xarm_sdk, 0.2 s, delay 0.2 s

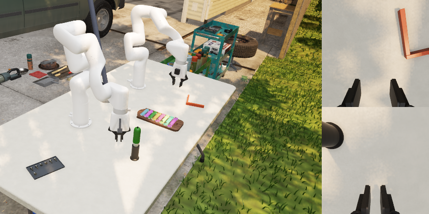R 370 -386 70, 7 -8 -99, -83 -56 -1, 15. L 390 301 150, 0 0 -100, 100 4 0, 45. Camera 1058 -1475 1010, -35 80 -49, 88 46 12
right.set_servo_cartesian([370.1, -386.3, 69.5, -179.4, -5.7, -55.8])
right.set_gripper_position(144)
left.set_servo_cartesian([389.7, 301.5, 149.6, -180.0, 0.1, 92.4])
left.set_gripper_position(426)

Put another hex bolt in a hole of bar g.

right.set_servo_cartesian([338.7, -485.2, 68.3, -179.5, -9.4, -39.5])
left.set_servo_cartesian([389.6, 301.5, 149.7, -180.0, 0.0, 92.4])
